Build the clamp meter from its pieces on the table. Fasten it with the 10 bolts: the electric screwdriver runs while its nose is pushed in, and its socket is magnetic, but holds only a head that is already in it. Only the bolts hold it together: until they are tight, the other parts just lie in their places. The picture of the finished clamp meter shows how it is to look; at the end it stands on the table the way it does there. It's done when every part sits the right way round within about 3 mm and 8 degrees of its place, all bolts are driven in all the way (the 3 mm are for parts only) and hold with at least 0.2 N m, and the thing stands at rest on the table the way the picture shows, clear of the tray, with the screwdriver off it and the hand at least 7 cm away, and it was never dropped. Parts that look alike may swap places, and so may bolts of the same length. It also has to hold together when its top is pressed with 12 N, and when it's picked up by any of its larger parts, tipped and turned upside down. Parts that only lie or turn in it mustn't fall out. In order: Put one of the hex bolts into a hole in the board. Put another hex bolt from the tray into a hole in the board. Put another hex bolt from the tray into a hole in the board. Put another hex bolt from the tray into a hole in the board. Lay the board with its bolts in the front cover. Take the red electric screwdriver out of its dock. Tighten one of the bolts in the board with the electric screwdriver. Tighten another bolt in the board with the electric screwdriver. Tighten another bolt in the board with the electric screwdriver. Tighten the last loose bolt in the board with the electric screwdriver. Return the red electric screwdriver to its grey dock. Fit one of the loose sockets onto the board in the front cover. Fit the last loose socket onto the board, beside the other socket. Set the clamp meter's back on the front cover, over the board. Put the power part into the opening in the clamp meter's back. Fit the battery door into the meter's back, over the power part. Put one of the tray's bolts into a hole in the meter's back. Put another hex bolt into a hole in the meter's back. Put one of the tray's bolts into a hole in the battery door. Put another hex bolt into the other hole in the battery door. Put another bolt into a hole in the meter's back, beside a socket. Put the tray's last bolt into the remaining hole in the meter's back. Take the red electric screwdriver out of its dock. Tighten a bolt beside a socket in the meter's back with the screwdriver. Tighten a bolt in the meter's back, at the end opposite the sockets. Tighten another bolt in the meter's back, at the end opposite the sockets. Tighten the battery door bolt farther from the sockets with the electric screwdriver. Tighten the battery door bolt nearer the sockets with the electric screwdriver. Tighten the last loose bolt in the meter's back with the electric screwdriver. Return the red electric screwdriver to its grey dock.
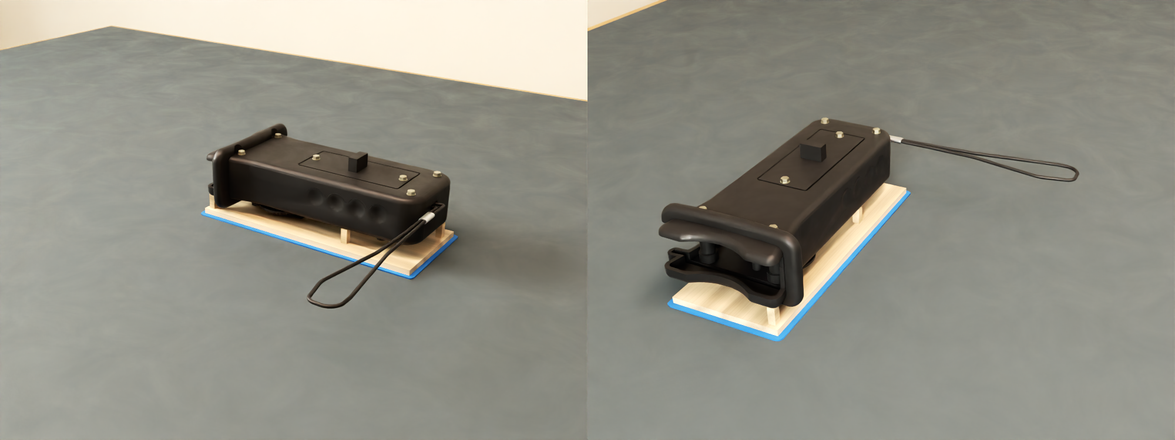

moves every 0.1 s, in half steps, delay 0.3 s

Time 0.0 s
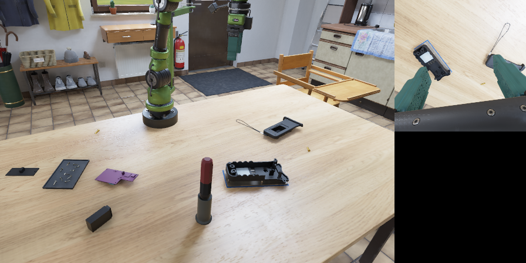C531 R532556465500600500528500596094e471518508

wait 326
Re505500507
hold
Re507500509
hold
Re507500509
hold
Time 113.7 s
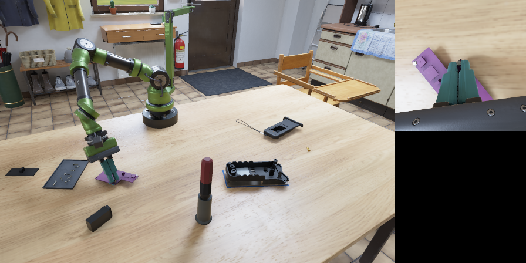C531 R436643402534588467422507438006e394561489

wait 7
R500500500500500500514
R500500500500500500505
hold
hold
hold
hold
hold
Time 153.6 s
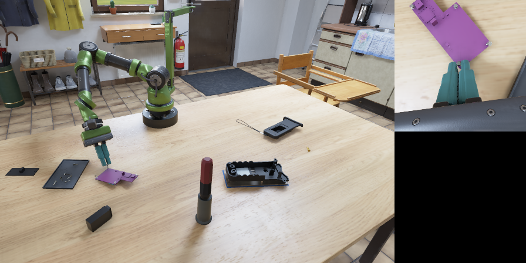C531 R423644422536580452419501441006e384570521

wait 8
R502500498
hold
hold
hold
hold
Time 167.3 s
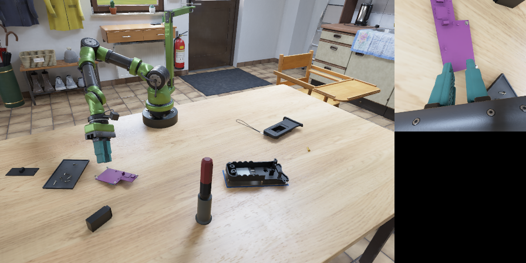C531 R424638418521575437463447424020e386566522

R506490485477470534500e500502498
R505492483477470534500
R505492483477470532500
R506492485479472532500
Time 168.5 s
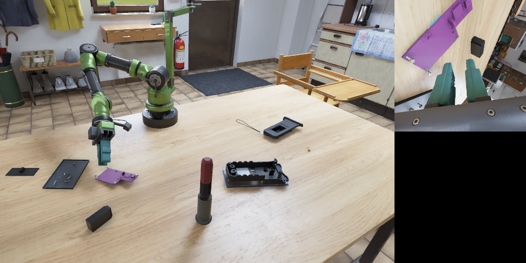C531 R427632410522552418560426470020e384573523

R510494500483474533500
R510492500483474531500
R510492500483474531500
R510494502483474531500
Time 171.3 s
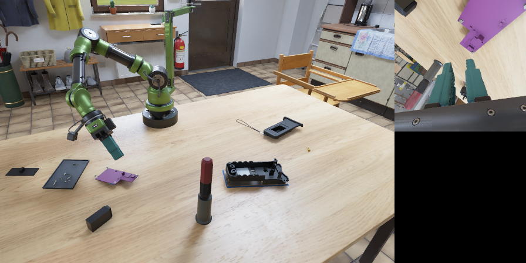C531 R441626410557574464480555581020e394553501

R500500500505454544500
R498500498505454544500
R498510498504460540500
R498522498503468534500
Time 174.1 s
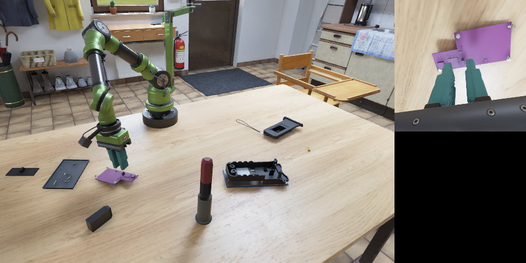C531 R441637409512599495410513541020e412544478

R500514500
hold
hold
R500500500500500500480
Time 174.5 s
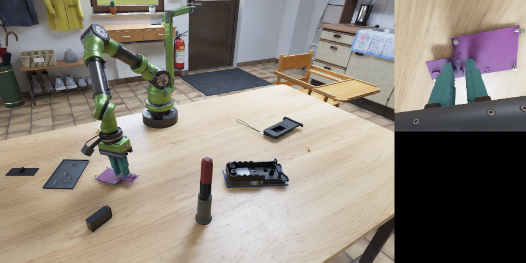C531 R441643409512599495410513541020e412547476

hold
hold
hold
hold
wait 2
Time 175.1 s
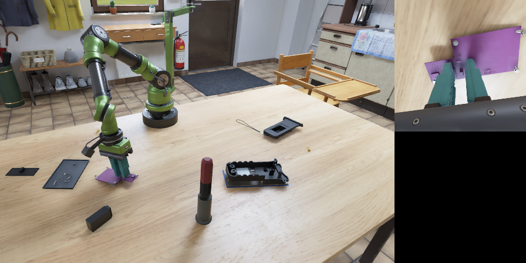C531 R441644409512599495410513541018e411547476

hold
hold
hold
hold
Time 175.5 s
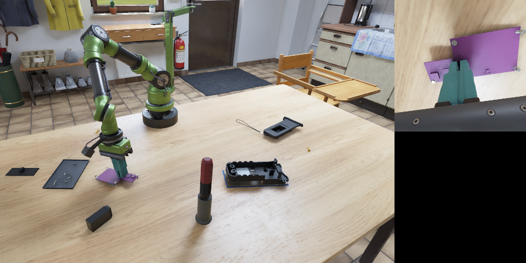C531 R441644409512599495410513541003e411547476

hold
hold
hold
hold
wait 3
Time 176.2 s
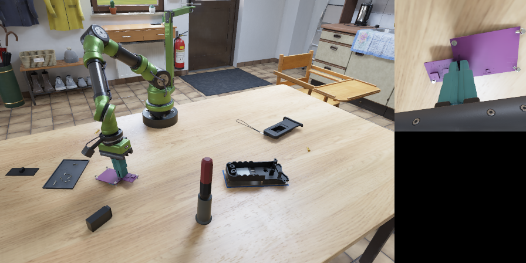C531 R441644409512599495410513541003e411547476

hold
hold
hold
hold
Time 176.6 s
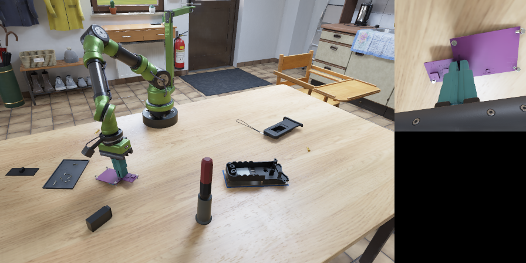C531 R441644409512599495410513541003e411547476

hold
hold
hold
hold
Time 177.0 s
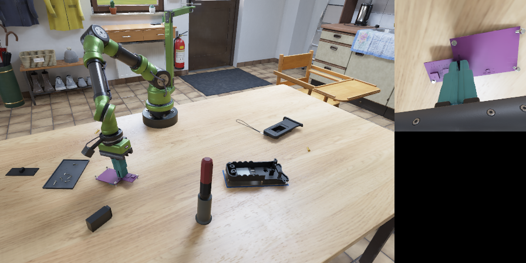C531 R441644409512599495410513541003e411547476

hold
hold
hold
hold
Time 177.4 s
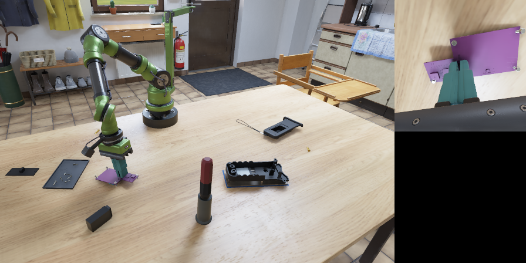C531 R441644409512599495410513541003e411547476

hold
hold
hold
hold
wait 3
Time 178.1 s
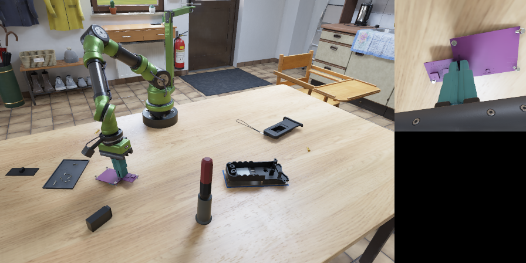C531 R441644409512599495410513541003e411547476

hold
hold
hold
hold
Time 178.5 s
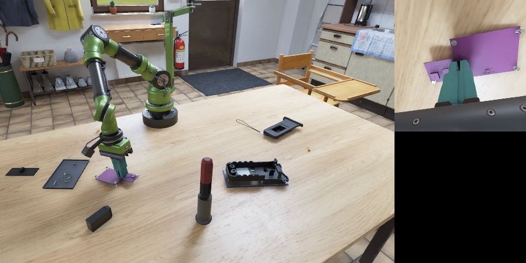C531 R441644409512599495410513541003e411547476

hold
hold
hold
hold
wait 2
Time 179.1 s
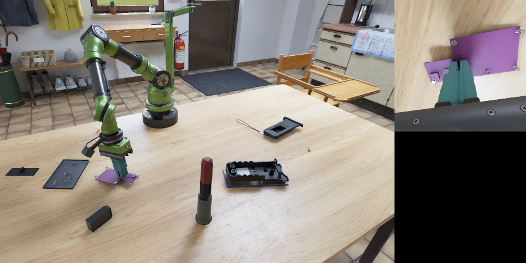C531 R441644409512599495410513541003e411547476

hold
hold
hold
hold
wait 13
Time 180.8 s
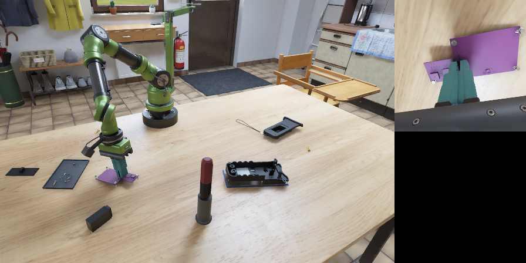C531 R441644409512599495410513541003e411547476

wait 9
R500498500
R500484500
R500466500
R501452504500504500500
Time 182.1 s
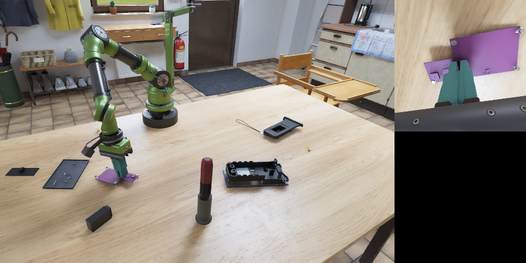C531 R441643409512599495410513541003e411547476

R502442510500508498500
R510430523495522495500
R518424538495540493500
R520418550497548492500e545432580
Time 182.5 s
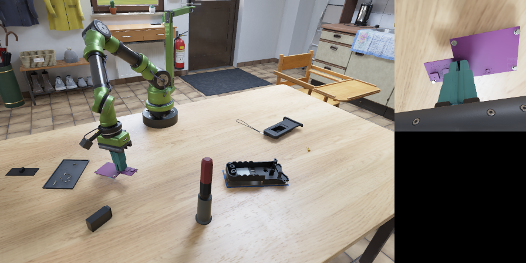C531 R441633410512599494411514543003e413542481

R519414556501550494500
R517416558506548499500
R518418560510546502500
R518426560513540504500e584460560
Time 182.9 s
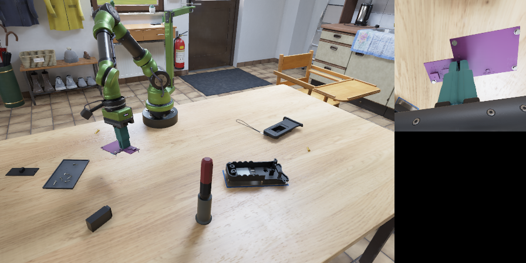C531 R444618419514598486428519566003e418531494

R517436556515534506500e562476549
R525440555515528508500
R541440554515524508500
R560454537513514506500
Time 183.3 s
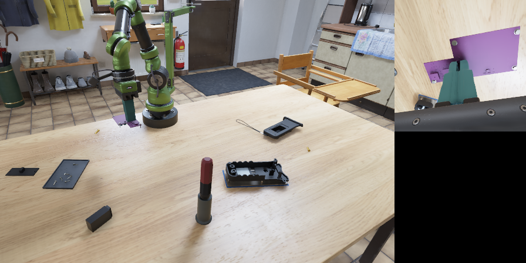C531 R448600432507599490453512587003e436520510

R582486505509492503500
R594516479504476501500
R593528463502468500500
R588532456500466500500
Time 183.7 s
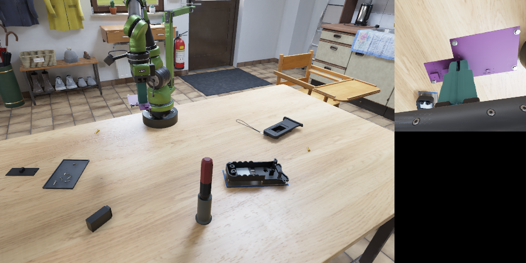C531 R459590440501600499464501593003e441518517

R586532454498466500500
R584534456498466498500
R587534460498466498500
R592530467498464498500
